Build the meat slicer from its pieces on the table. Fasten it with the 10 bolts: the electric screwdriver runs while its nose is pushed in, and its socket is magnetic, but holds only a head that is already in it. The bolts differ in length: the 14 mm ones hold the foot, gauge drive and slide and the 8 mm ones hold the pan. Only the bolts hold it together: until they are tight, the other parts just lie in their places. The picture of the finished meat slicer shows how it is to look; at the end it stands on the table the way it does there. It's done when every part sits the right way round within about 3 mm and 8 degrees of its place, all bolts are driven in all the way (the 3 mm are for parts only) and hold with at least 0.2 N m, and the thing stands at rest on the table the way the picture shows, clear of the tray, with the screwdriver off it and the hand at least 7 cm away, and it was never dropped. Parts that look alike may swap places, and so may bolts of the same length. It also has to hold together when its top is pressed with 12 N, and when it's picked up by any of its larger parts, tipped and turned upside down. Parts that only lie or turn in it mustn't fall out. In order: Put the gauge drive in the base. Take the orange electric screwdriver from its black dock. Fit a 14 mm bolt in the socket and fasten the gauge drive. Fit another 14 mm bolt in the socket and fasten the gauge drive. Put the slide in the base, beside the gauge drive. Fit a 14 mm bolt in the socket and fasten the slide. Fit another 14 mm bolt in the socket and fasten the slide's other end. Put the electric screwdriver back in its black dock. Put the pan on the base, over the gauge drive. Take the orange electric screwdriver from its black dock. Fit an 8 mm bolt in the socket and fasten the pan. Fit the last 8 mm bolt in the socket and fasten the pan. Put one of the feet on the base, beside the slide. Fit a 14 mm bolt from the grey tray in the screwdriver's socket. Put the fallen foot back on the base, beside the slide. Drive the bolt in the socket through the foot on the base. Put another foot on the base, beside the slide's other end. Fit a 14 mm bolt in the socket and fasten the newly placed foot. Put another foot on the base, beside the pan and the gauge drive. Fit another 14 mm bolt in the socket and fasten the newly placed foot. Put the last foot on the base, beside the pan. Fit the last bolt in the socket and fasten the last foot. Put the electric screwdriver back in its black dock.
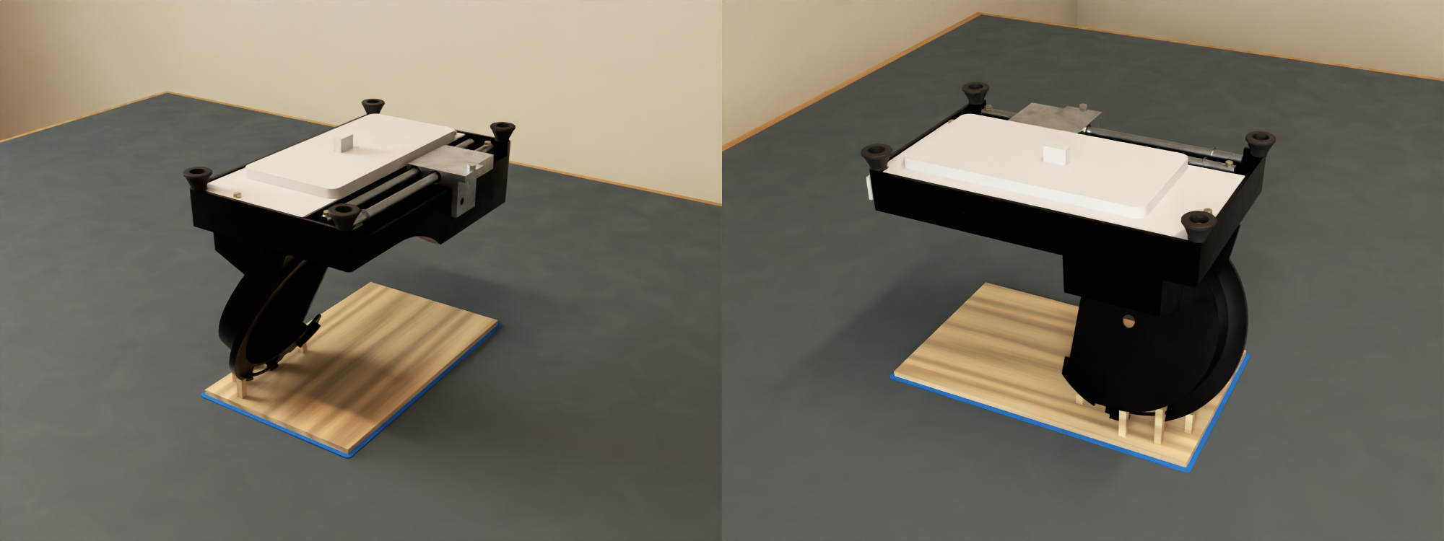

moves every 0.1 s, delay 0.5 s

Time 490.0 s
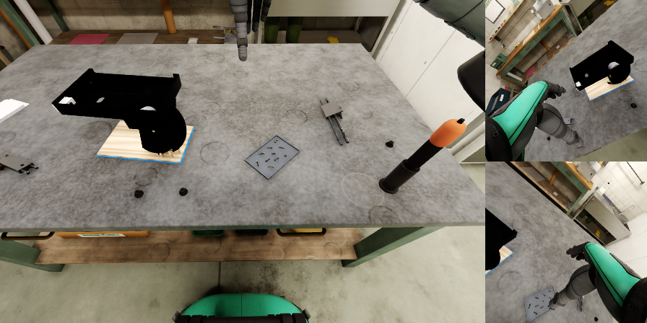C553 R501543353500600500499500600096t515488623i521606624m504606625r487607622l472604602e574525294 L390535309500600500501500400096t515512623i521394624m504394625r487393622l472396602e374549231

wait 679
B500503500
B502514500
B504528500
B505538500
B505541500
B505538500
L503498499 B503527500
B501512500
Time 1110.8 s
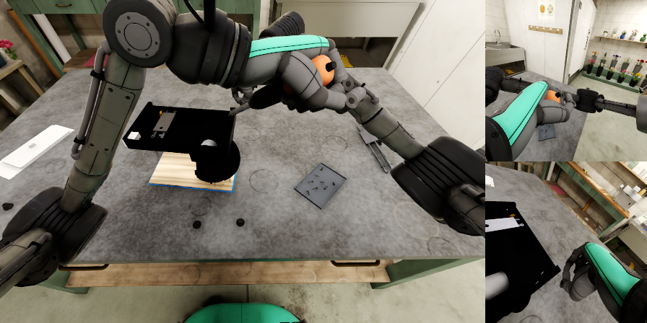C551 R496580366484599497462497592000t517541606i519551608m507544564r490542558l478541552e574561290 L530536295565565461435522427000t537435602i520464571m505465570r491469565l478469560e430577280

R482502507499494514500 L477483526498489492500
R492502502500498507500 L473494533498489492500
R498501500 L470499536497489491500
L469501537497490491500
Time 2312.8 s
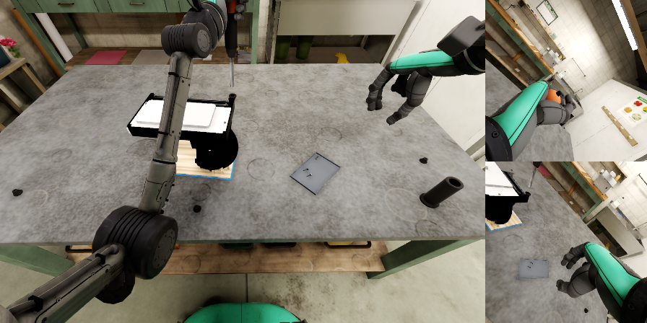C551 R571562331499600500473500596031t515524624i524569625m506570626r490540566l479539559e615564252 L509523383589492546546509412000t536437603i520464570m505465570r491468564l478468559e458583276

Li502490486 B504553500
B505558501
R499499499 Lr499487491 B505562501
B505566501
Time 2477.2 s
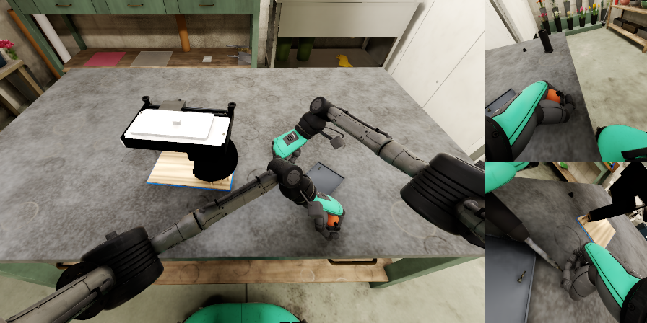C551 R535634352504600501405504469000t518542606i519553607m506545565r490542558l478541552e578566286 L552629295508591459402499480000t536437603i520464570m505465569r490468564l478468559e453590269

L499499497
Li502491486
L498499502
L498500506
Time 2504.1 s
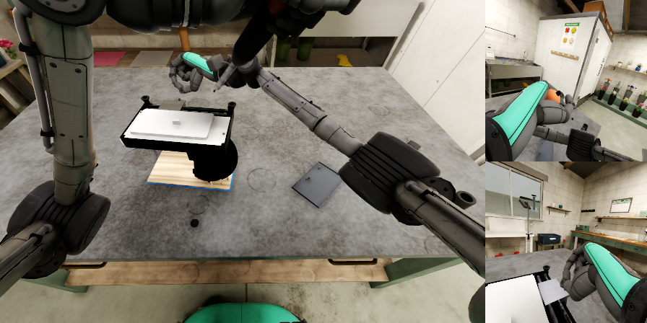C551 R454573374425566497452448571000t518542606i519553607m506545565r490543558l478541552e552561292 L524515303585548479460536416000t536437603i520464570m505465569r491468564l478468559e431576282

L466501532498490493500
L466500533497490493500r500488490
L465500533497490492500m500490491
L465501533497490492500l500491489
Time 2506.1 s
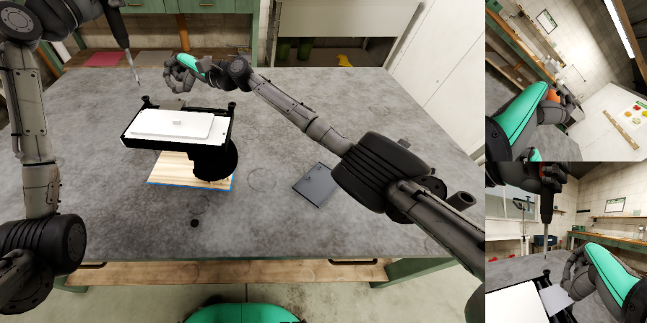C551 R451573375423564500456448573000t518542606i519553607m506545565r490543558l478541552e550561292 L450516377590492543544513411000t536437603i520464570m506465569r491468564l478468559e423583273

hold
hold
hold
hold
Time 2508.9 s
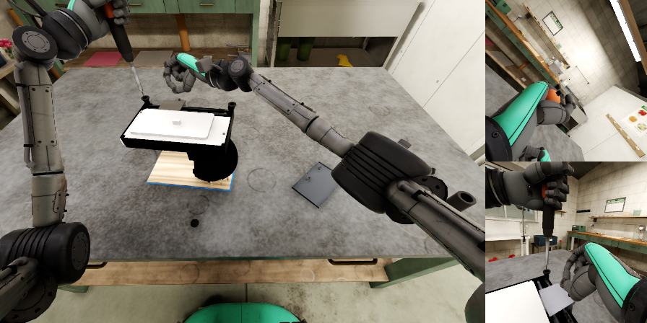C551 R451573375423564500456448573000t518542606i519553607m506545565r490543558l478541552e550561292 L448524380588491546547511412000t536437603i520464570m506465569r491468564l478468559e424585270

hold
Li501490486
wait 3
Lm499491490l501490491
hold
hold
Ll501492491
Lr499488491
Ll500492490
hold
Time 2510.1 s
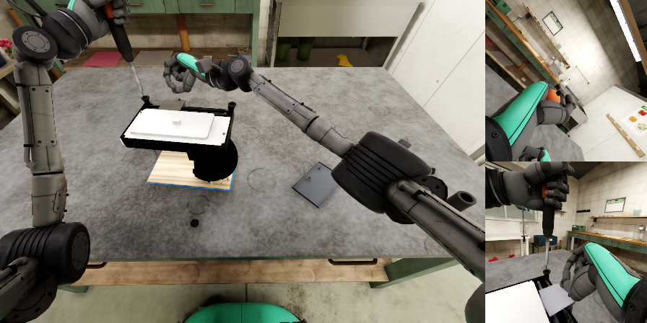C551 R451573375423564500456448573000t518542606i519553607m506545565r490543558l478541552e550561292 L448524380588491546547511412000t536437603i520464570m505465569r491468564l478468559e424585270

hold
Lm500491491r500488490
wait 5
Lm501491490r501488490
hold
Ll500492490
hold
Li502491486
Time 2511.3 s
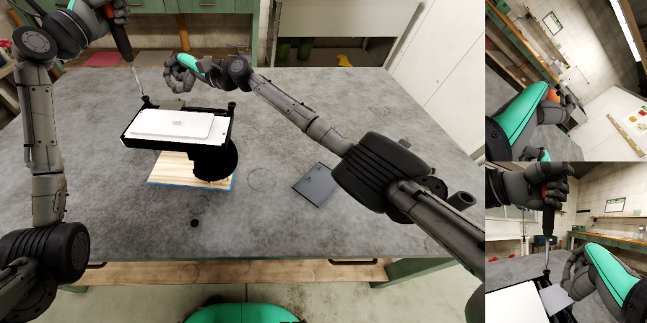C551 R451573375423564500456448573000t518542606i519553607m506545565r490543558l478541552e550561292 L448524380588491546547511412000t536437603i520464570m505465569r490468564l478468559e424585270

Lm500491491
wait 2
Lm499491491
Lr500488490
hold
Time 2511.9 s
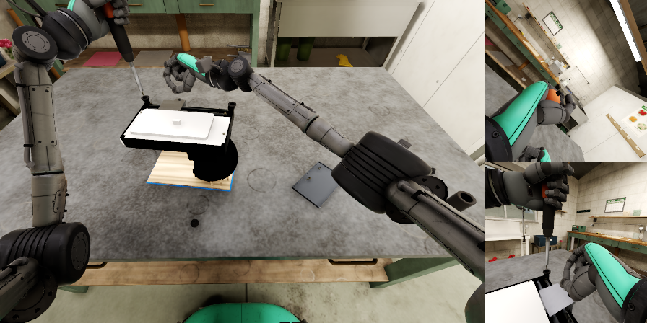C551 R451573375423564500456448573000t518542606i519553607m506545565r490543558l478541552e550561292 L448524380588491546547511412000t536437603i520464570m506465569r491468564l478468559e424585270

hold
hold
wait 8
Lm500491491
hold
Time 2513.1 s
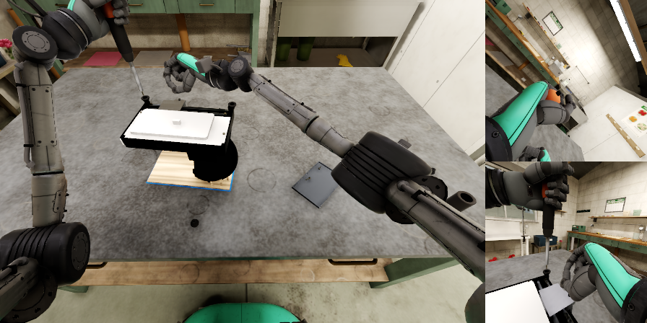C551 R451573375423564500456448573000t518542606i519553607m506545565r490543558l478541552e550561292 L448524380588491546547511412000t536437603i520464570m505465569r491468564l478468559e424585270

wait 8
Ll499492491
hold
hold
hold
Li501491486l500492490
hold
hold
hold
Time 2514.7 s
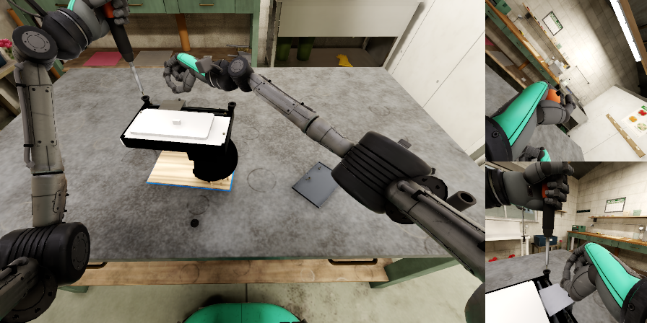C551 R451573375423564500456448573000t518542606i519553607m506545565r490543558l478541552e550561292 L448524380588491546547511412000t536437603i520464570m505465569r491468564l477468559e424585270

hold
hold
Ll501492490
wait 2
Lm501491491
hold
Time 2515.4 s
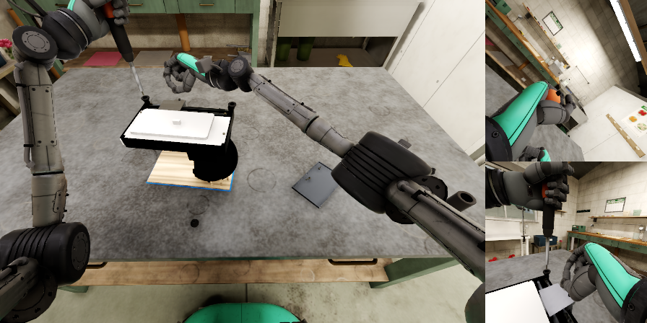C551 R451573375423564500456448573000t518542606i519553607m506545565r490543558l478541552e550561292 L448524380588491546547511412000t536437603i520464570m505465569r491468564l478468559e424585270

Ll500493490
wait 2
Lm500491491
hold
Lm499491491
hold
Ll501492491
Lr499488490
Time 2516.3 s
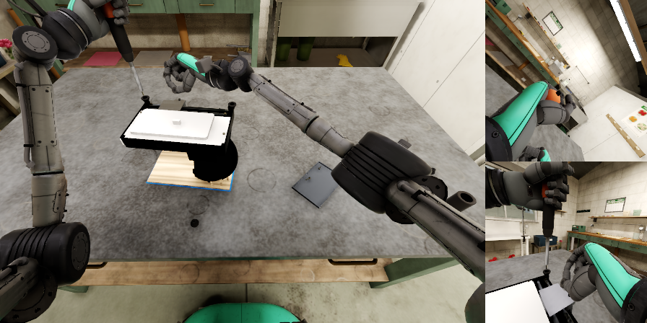C551 R451573375423564500456448573000t518542606i519553607m506545565r490543558l478541552e550561292 L448524380588491546547511412000t536437603i520464570m506465569r491468564l478468559e424585270

hold
hold
Lr500488490l500490490
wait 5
Ll499490490
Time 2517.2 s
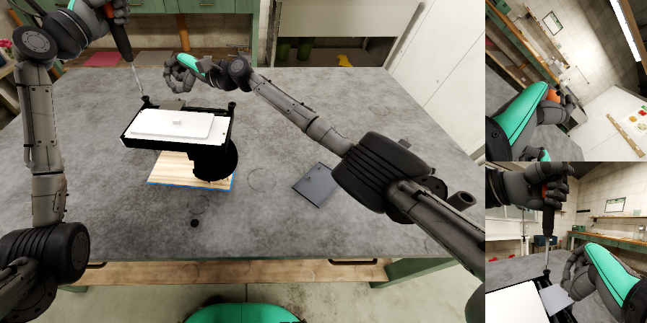C551 R451573375423564500456448573000t518542606i519553607m506545565r490543558l478541552e550561292 L448524380588491546547511412000t536437603i520464570m505465569r490468564l478468559e424585270

hold
hold
Lr501488490
Li502491486
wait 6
Lm501491490
hold
hold
hold
hold
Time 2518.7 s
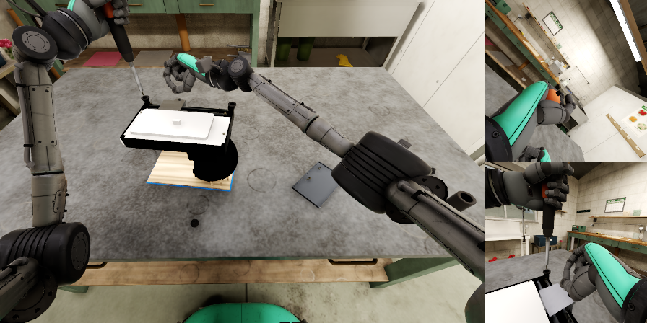C551 R451573375423564500456448573000t518542606i519553607m506545565r490543558l478541552e550561292 L448524380588491546547511412000t536437603i520464570m505465569r491468564l478468559e424585270

L501500499m500491491r500488490
L501502499
L502504499
L502505500m499491491
L501504500
L500503500
hold
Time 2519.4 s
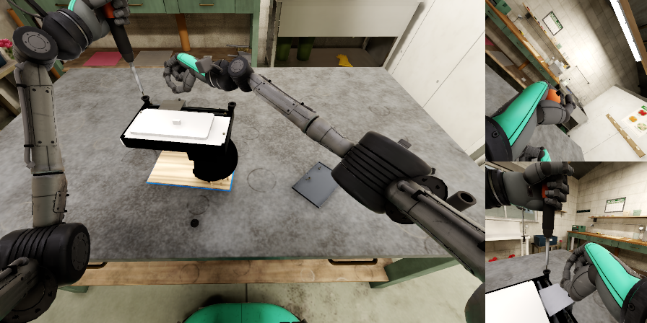C551 R451573375423564500456448573000t518542606i519553607m506545565r490543558l478541552e550561292 L448524380588491546547511412000t536437603i520464570m506465569r491468564l478468559e424585270

hold
hold
hold
hold
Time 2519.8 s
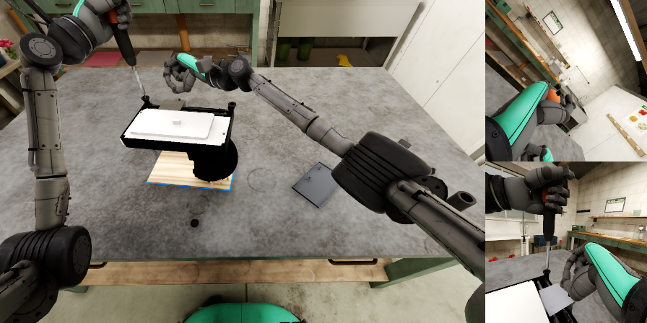C551 R451573375423564500456448573000t518542606i519553607m506545565r490543558l478541552e550561292 L448526380588491546547511412000t536437603i520464570m505465569r491468564l478468559e424586269

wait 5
Li501491486
hold
hold
hold
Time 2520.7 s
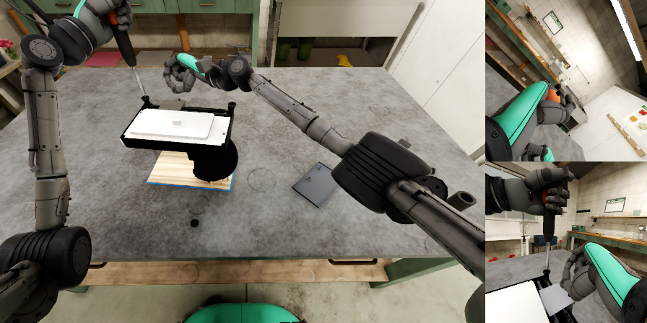C551 R451573375423564500456448573000t518542606i519553607m506545565r490543558l478541552e550561292 L448527380588491546547511412000t536437603i520464570m505465569r491468564l478468559e424586269

Lm500491491
hold
hold
Ll500491489
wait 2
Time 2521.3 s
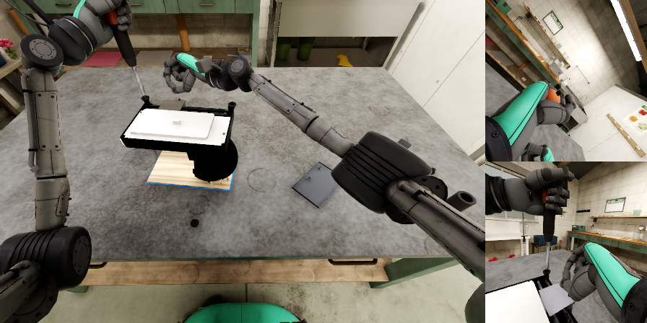C551 R451573375423564500456448573000t518542606i519553607m506545565r490543558l478541552e550561292 L448527380588491546547511412000t536437603i520464570m505465569r491468564l478468559e424586269

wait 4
Ll500490490
hold
L501499498
hold
hold
L500499499
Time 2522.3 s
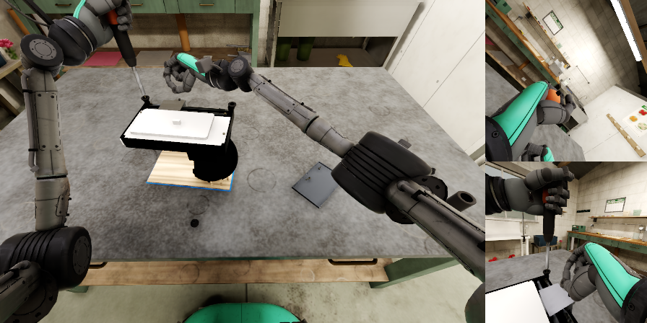C551 R451573375423564500456448573000t518542606i519553607m506545565r490543558l478541552e550561292 L448527380588491546547511412000t536437603i520464570m505465569r491468564l478468559e424586269

Lm501491491
hold
L500500499
L500502499
L500502499
L500502499m500491491l499490490
hold
Lm499491491
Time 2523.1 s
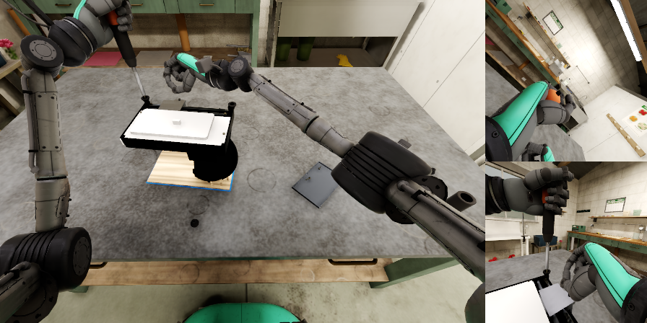C551 R451573375423564500456448573000t518542606i519553607m506545565r490543558l478541552e550561292 L448527380588491546547511412000t536437603i520464570m506465569r491468564l478468559e424587269

hold
hold
hold
hold
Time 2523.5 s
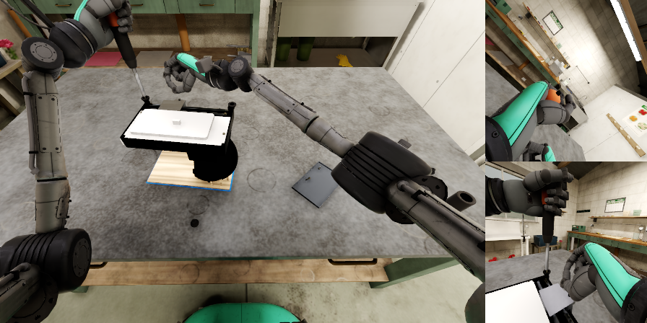C551 R451573375423564500456448573000t518542606i519553607m506545565r490543558l478541552e550561292 L448528380588491546547511412000t536437603i520464570m506465569r491468564l478468559e424587269

hold
hold
hold
Lr499488490
Li502491486
hold
L500501500r500488490
L500499500
L500497500
hold
Ll500491490
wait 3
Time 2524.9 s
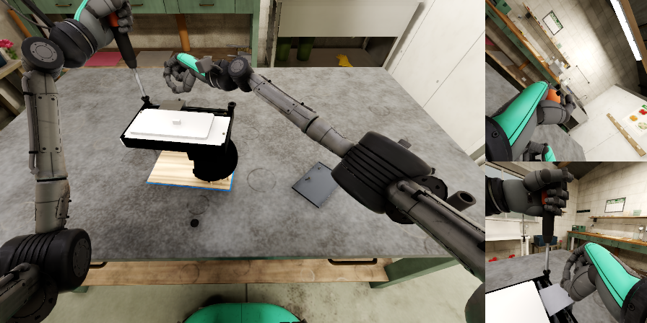C551 R451573375423564500456448573000t518542606i519553607m506545565r490543558l478541552e550561292 L448528380588491546547511412000t536437603i520464570m505465569r490468564l478468559e424587269

hold
hold
Lr501488490
hold
hold
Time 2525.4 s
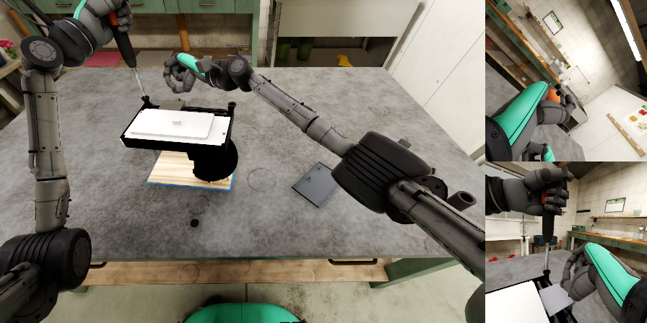C551 R451573375423564500456448573000t518542606i519553607m506545565r490543558l478541552e550561292 L448527379588491546547511412000t536437603i520464570m505465569r490468564l478468559e424587269

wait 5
Lm500491491r500488490
hold
hold
Li501490486
hold
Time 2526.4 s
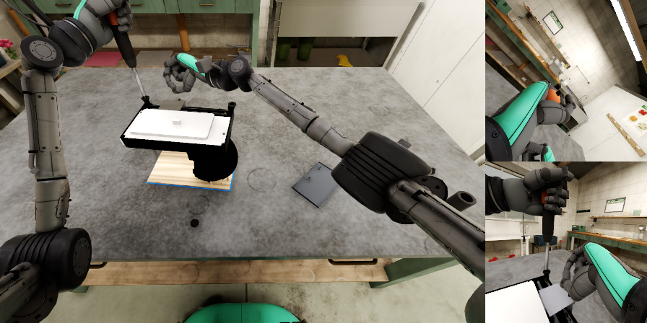C551 R451573375423564500456448573000t518542606i519553607m506545565r490543558l478541552e550561292 L448527379588491546547511412000t536437603i520464570m505465569r491468564l478468559e424587269

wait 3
Ll501491490
Ll500491490
hold
Ll500491490
Ll501492490
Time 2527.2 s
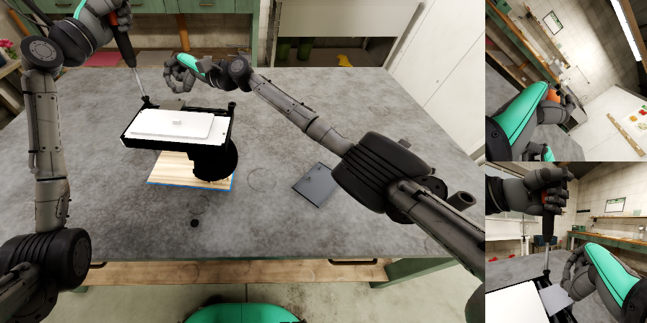C551 R451573375423564500456448573000t518542606i519553607m506545565r490543558l478541552e550561292 L448527379588491546547511412000t536437603i520464570m505465569r491468564l478468559e424587269

hold
L500499500
hold
hold
Ll500492490
hold
L500500500
L500501500
L500501500
L500501499l500492491
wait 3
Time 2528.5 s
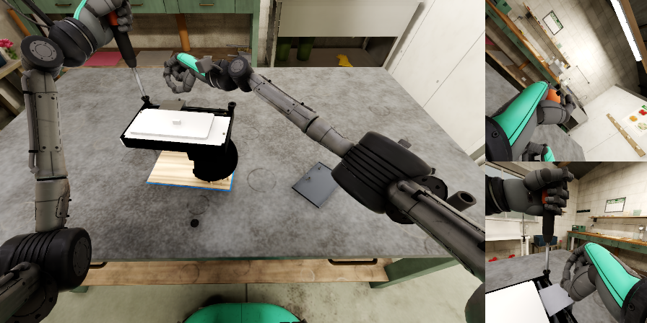C551 R451573375423564500456448573000t518542606i519553607m506545565r490543558l478541552e550561292 L448527380588491546547511412000t536437603i520464570m505465569r491468564l478468559e424587269

Li502491486
hold
hold
hold
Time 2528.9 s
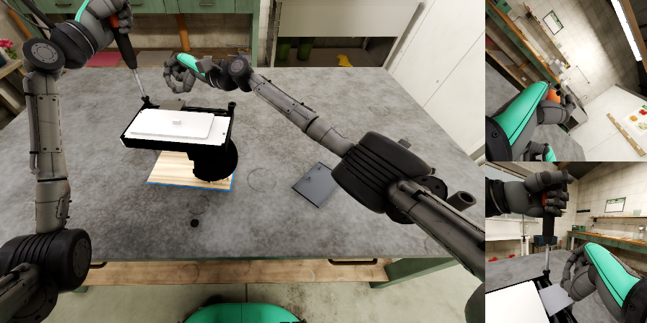C551 R451573375423564500456448573000t518542606i519553607m506545565r490543558l478541552e550561292 L448528380588491546547511412000t536437603i520464570m505465569r491468564l478468559e424587268

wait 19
L500499500
hold
hold
L500499499l501492490
hold
hold
hold
L501501499
L501502499i501491486
L501502499
L500501499
L500501499
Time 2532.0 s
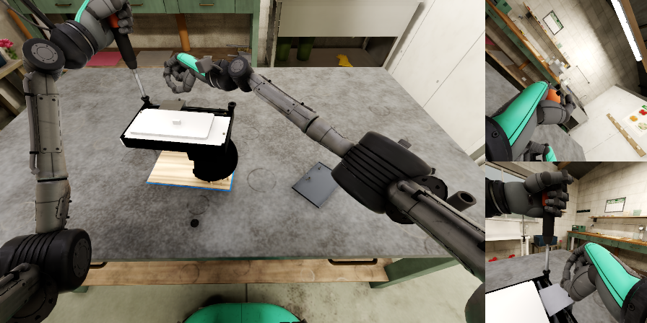C551 R451573375423564500456448573000t518542606i519553607m506545565r490543558l478541552e550561292 L448528380588491546547511412000t536437603i520464570m505465569r491468564l478468559e424587268

L500501499l500492491
hold
hold
hold
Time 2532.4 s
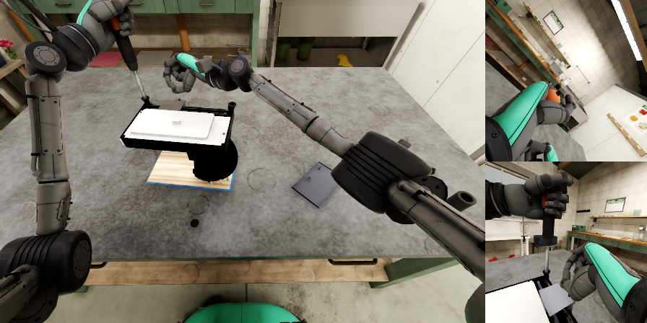C551 R451573375423564500456448573000t518542606i519553607m506545565r490543558l478541552e550561292 L448529380588491546547511412000t536437603i520464570m505465569r491468564l478468559e424588268

Lr499488490
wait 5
Lr500488491
hold
hold
hold
hold
Ll500492490
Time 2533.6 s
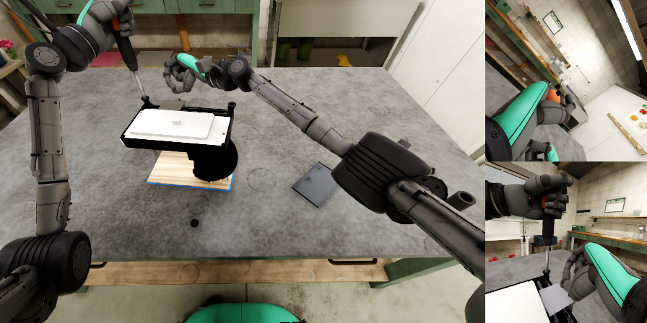C551 R451573375423564500456448573000t518542606i519553607m506545565r490543558l478541552e550561292 L448530380588491546547511412000t536437603i520464570m505465569r490468564l478468559e424588268

Lr501488490
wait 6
Lr500488490
hold
hold
hold
L500500500
L500497500
L499496499
L499496498
L500498497
hold
Li502491486
hold
hold
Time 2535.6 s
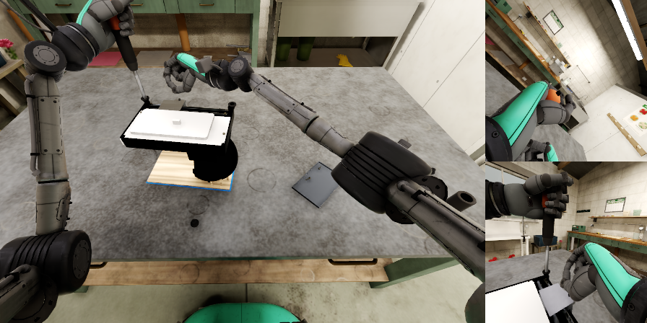C551 R451573375423564500456448573000t518542606i519553607m506545565r490543558l478541552e550561292 L448529380588491546547511412000t536437603i520464570m505465569r491468564l478468559e424587268

L500500500
L500501500
L501502499
L501501499
hold
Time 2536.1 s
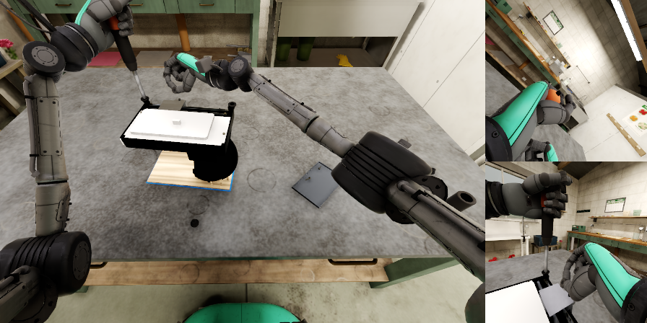C551 R451573375423564500456448573000t518542606i519553607m506545565r490543558l478541552e550561292 L448529379588491546547511412000t536437603i520464570m505465569r491468564l478468559e424588268

hold
hold
hold
hold
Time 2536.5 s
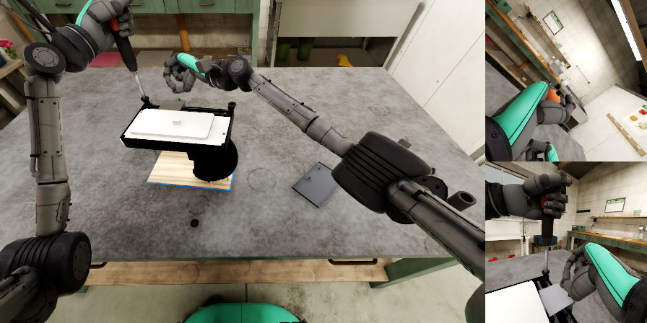C551 R451573375423564500456448573000t518542606i519553607m506545565r490543558l478541552e550561292 L448529379588491546547511412000t536437603i520464570m505465569r491468564l478468559e424588267

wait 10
Li501491486m500491490
hold
hold
hold
Lr499488490
hold
hold
hold
hold
Lr500488490
Ll501492490
L499499500
L499497500m500490491
L499497500
L500497500
hold
hold
Lr501488490
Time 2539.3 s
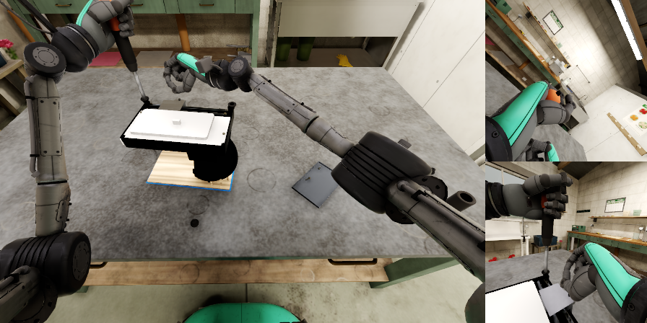C551 R451573375423564500456448573000t518542606i519553607m506545565r490543558l478541552e550561292 L448530379588492546547511412000t536437603i520464570m506465569r490468563l478468559e424588268

hold
L500500500l500492490
hold
L500501499
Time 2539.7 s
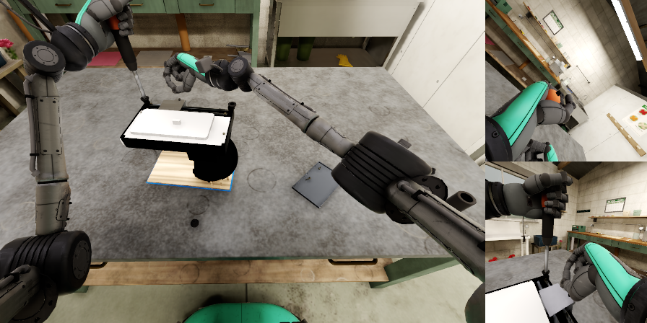C551 R451573375423564500456448573000t518542606i519553607m506545565r490543558l478541552e550561292 L448529379588491546547511412000t536437603i520464570m506465569r490468563l478468559e424588268

L500501499
hold
hold
hold
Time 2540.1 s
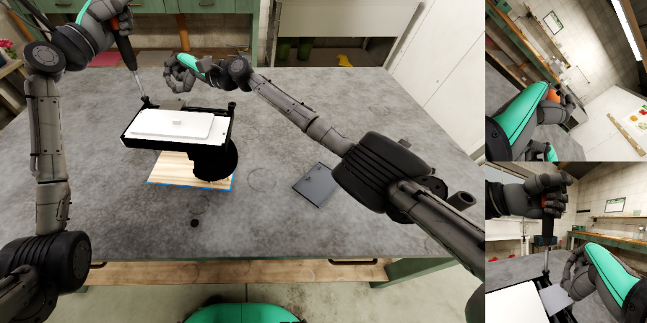C551 R451573375423564500456448573000t518542606i519553607m506545565r490543558l478541552e550561292 L448529380588491546547511412000t536437603i520464570m506465569r491468564l478468559e424588268

Lr500488490
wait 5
Ll500492491
hold
hold
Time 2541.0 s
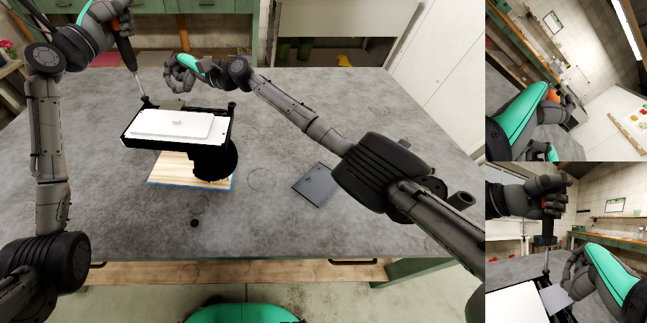C551 R451573375423564500456448573000t518542606i519553607m506545565r490543558l478541552e550561292 L448530380588491546547511412000t536437603i520464570m506465569r491468564l478468559e424588268

hold
hold
Lm499491490
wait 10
Li502491486m500491491
hold
L499499500
L500497500
hold
hold
L500497499
hold
hold
hold
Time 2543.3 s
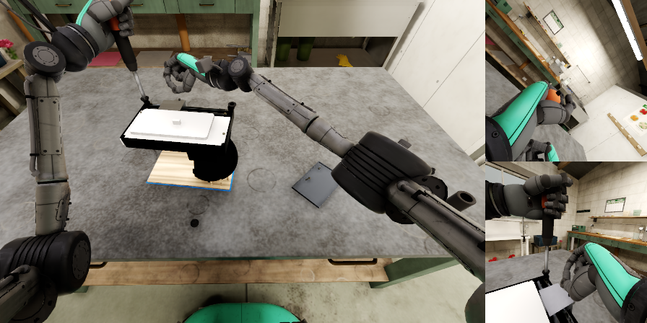C551 R451573375423564500456448573000t518542606i519553607m506545565r490543558l478541552e550561292 L448529380588492546547511412000t536437603i520464570m505465569r491468564l478468559e424588268

L501500500
L501501500
Lr499488490
L500501499
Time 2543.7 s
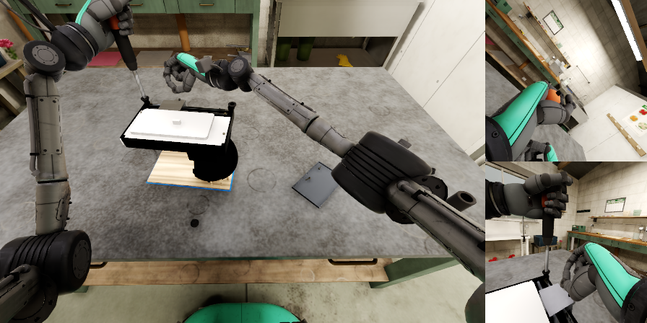C551 R451573375423564500456448573000t518542606i519553607m506545565r490543558l478541552e550561292 L448529380588491546547511412000t536437603i520464570m505465569r491468564l478468559e424587268

hold
Lm500490491r500488490
hold
hold
hold
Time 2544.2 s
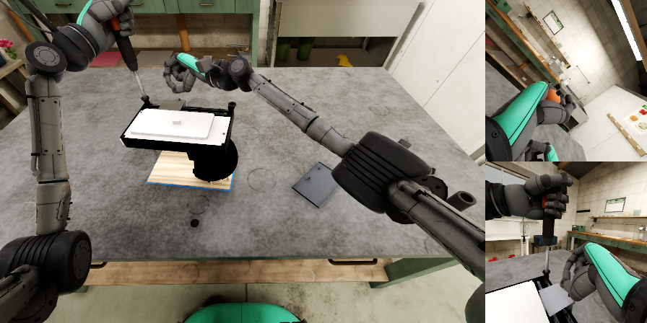C551 R451573375423564500456448573000t518542606i519553607m506545565r490543558l478541552e550561292 L448529380588491546547511412000t536437603i520464570m505465569r491468564l478468559e424588268

Ll501492490
hold
Li501490486
hold
